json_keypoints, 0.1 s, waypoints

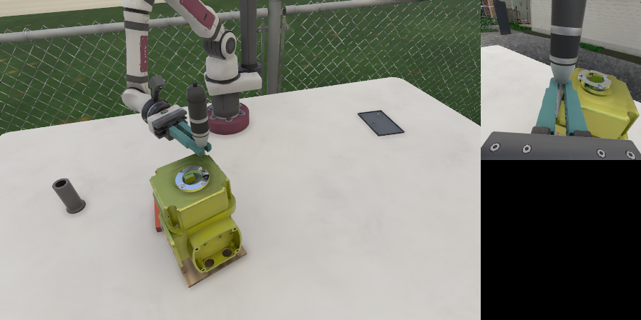R 413 -117 214, 82 55 -15, 56 -83 1, 10. Camera 866 -125 561, -74 15 -65, 22 97 -4
{"arm": {"points": [314.0, -182.4, 232.2, 404.4, -104.4, 213.7, 420.9, -129.0, 213.9]}}

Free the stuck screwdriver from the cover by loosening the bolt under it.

{"arm": {"points": [315.0, -184.2, 232.9, 407.5, -109.2, 215.2, 418.8, -125.8, 215.2]}}
